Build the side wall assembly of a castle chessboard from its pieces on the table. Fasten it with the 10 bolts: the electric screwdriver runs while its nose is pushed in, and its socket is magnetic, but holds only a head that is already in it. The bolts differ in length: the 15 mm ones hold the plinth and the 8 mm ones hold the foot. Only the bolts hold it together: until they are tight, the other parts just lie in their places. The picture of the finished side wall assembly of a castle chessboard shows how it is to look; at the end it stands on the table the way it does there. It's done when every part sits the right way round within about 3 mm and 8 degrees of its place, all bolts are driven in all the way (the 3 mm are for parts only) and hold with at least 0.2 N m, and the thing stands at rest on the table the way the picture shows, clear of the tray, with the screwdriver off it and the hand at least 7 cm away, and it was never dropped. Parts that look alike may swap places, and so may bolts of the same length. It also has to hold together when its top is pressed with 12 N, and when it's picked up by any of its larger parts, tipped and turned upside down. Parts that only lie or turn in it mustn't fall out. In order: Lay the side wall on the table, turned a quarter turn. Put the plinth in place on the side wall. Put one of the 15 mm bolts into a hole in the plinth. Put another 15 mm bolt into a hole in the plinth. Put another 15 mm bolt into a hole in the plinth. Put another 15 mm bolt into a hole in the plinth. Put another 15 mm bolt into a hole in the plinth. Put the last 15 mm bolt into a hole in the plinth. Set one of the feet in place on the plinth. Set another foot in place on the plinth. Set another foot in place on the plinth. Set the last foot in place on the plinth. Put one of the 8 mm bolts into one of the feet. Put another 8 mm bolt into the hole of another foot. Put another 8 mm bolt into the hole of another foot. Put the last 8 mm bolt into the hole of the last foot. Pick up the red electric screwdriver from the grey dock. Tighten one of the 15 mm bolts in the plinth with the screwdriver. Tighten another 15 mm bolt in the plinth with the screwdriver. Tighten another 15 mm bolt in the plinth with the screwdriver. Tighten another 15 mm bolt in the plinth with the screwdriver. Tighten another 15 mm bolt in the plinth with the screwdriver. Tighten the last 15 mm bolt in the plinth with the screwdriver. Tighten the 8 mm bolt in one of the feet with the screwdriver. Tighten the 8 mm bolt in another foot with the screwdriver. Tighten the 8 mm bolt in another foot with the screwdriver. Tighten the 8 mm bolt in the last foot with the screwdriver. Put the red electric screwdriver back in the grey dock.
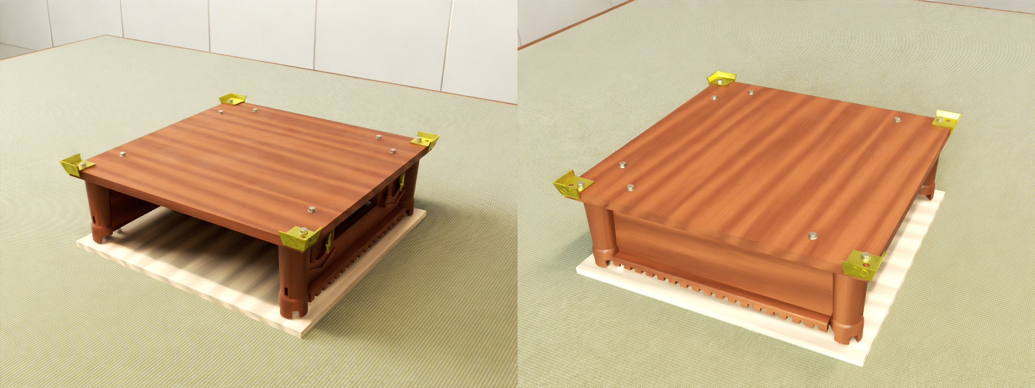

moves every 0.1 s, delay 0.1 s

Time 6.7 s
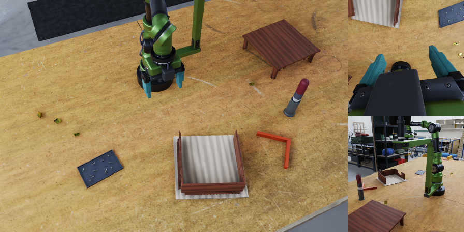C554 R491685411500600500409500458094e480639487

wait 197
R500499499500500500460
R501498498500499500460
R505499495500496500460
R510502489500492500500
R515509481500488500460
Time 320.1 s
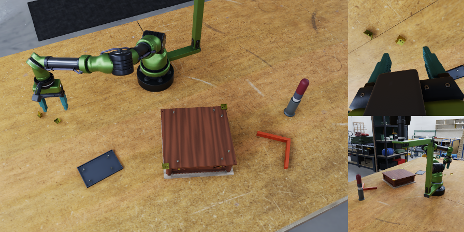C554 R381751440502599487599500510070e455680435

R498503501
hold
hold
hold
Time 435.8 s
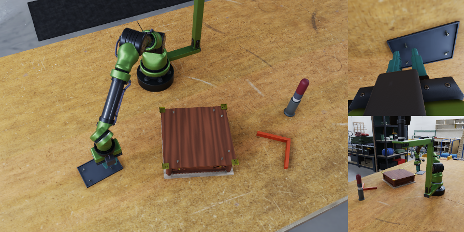C554 R441763386495599509412500453025e467665443

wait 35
R500500500500500500487
R500501500500501500500
R500503501500503500500
R499505502500505500500
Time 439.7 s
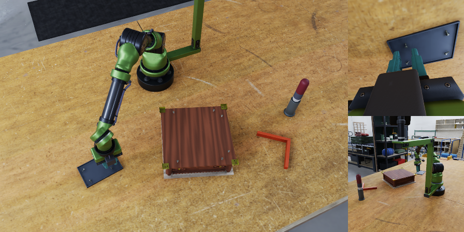C554 R441763386495599509411500454022e467665443

R499506503500507500500
R499506502500507500500
R500506501500505500500
R500505501
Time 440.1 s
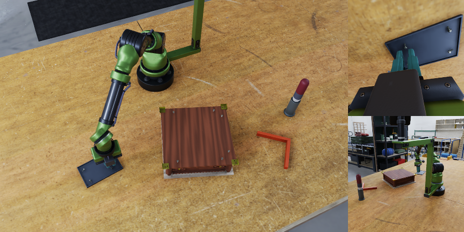C554 R440765387496599510407500462012e467666442

R500504500
R500503500
R500503500
R500504500
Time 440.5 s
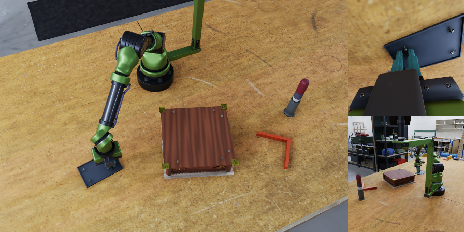C554 R440767387496599510407500464012e467666441

R500504500
hold
R499501500
R499501500500500500488
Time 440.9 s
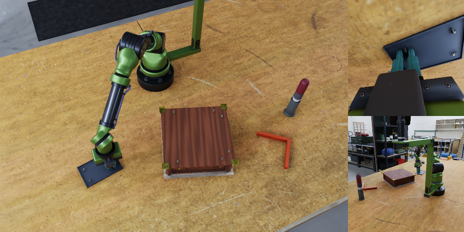C554 R440768387496599510407500464012e467667441

hold
hold
hold
hold
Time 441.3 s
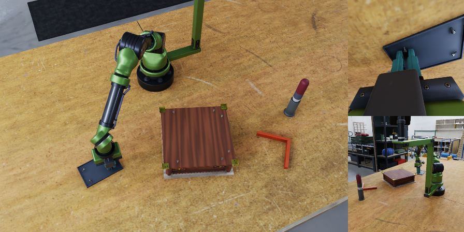C554 R440769387496599510407500464007e467667441

hold
hold
hold
hold
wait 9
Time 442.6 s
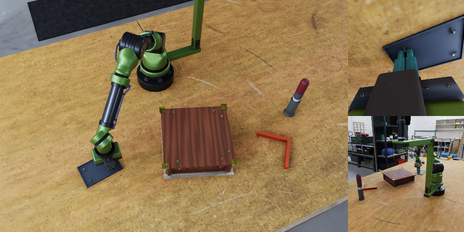C554 R440769387496599510407500464006e467667441

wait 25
R500500500
R500498500
R501495500
R503489501502499501500
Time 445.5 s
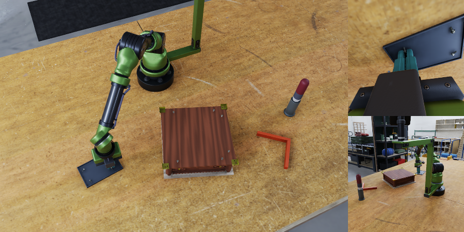C554 R440768387496599510407500464006e467667441

R506484502505497502500
R514480503510493504500
R524478505516489507500
R534478507521485511500
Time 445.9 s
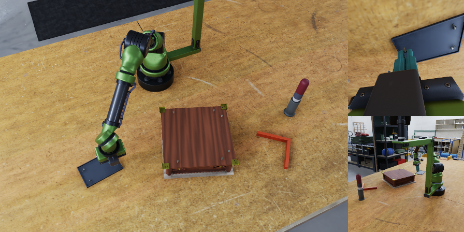C554 R445761389490598520410500457006e470666441

R540478507523482514500
R542478507523481516500
R544479507522480517500
R545480506519479518500
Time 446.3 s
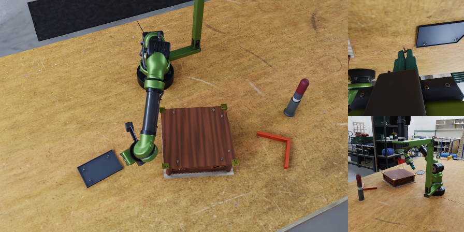C554 R462751392462582543425499434006e486671438

R546481505516479517500
R546481504514479517500
R547482503511478516500
R547483501509478516500
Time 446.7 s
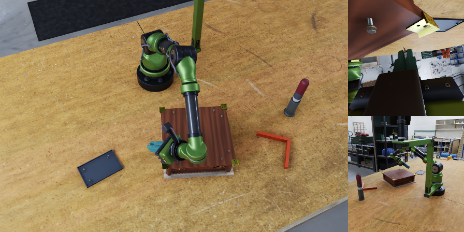C554 R482742394430558541449499414006e506677439

R547484499507479515500
R547485499505479513500
R549485499504478512500
R550485499502478510500
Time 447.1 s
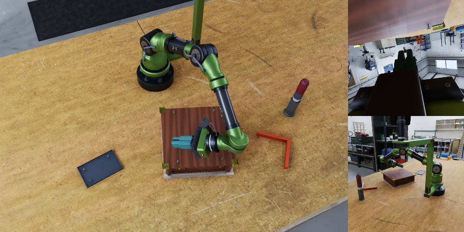C554 R502735394409538519480500402006e524682447

R550486499501478509500
R551488499500478507500
R553491498500478506500
R554493499499478504500
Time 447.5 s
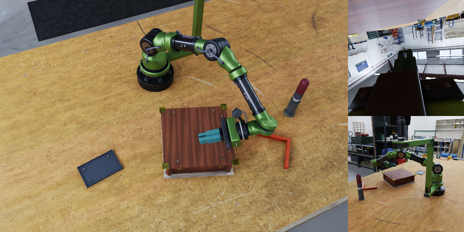C554 R525729394404526488513500401006e536685458

R553494500499479503500
R552495499499479502500
R548498498500480502500
R539503497500484501500
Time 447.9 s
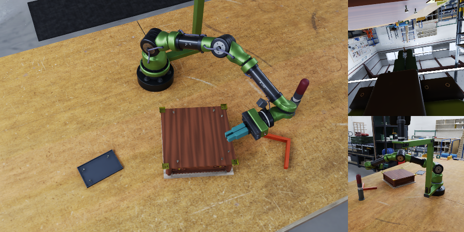C554 R548727394412522458543500410006e543690467

R529506497500488500500
R517506498500493500500
R508505499500496500500
hold
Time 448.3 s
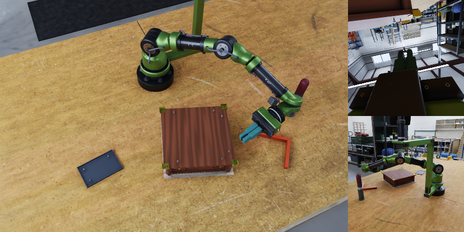C554 R559729393419521445556501417006e546694470

hold
hold
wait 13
R500501500
R499502498
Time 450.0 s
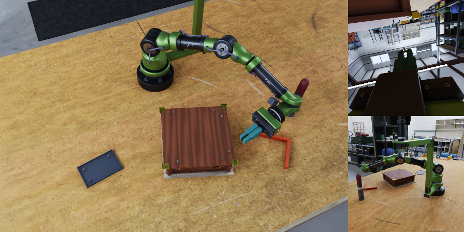C554 R559730393420521444557501418006e546694470

R497505495
R496508492
R495510491
R495510490
